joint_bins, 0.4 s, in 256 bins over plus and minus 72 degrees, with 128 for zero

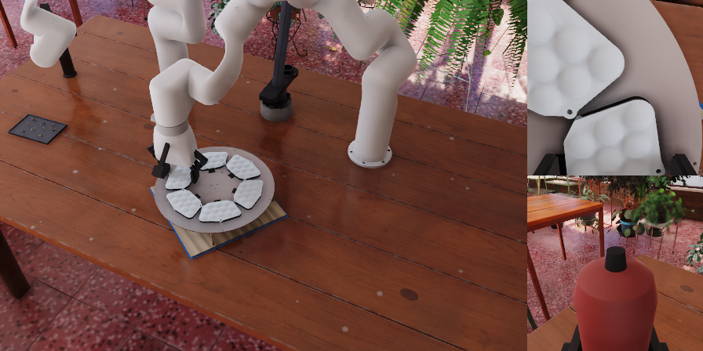R joints 2 9 -51 145 -76 72 -32, 128 -736 164, -75 -61 -27, -63 78 0, 36. L joints 100 46 -63 106 47 60 24, 433 -71 83, 0 0 -100, 13 -99 0, 74. Camera 1195 552 1015, -64 -32 -70, -44 90 0

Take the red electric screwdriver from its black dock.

132 95 134 124 126 161 109 0 130 125 123 126 124 133 137 211
